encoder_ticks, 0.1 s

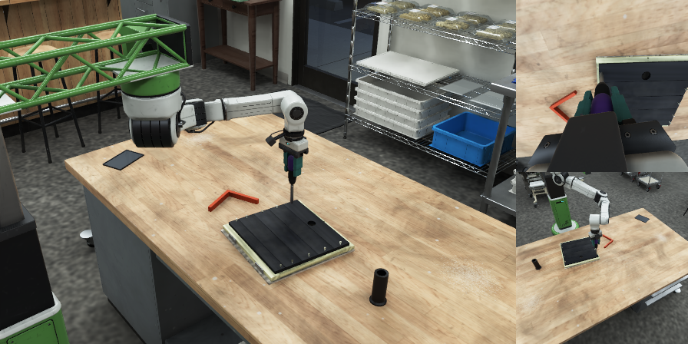R joints -50 70 83 82 -69 -93 -30, 856 55 167, 1 0 -100, 0 -100 0, 35. Torso joints 469. Base. Camera -260 -1133 1077, 55 68 -49, 77 -63 -1
1480,2842,2996,2976,1266,989,1711,35,469,0,0,2048

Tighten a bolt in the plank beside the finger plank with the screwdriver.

1481,2839,2999,2972,1268,990,1713,0,468,0,0,2048
